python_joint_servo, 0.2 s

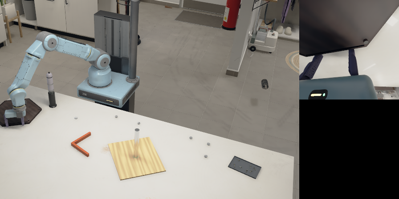R joints 28 53 10 88 -15 42 -66, 620 -203 17, 9 6 -99, -59 81 0, 72. Torso joints 463. Base. Camera 1853 962 1266, -79 -26 -56, -35 93 6
arm.servo_j([0.480, 0.924, 0.166, 1.529, -0.255, 0.734, -1.155])
arm.gripper.move(0.072)
torso.move(0.463)
base.move(0.000, 0.000, 0.000)

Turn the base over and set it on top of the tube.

arm.servo_j([0.512, 0.912, 0.142, 1.555, -0.232, 0.721, -1.115])
